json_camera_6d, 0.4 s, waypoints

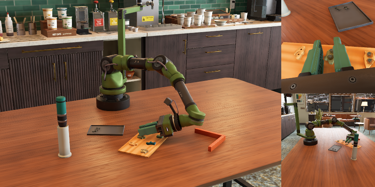R 7 146 1421, -94 25 24, 16 -31 94, 22. Camera 605, 0 -95 -30
{"arm": {"position": [0.007, 0.146, 1.421], "rotation": [-0.309, -0.916, -0.255, 0.161, -0.314, 0.936], "gripper": 0.022}}

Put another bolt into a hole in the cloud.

{"arm": {"position": [-0.044, 0.132, 1.434], "rotation": [-0.359, -0.795, -0.490, -0.095, -0.491, 0.866], "gripper": 0.025}}
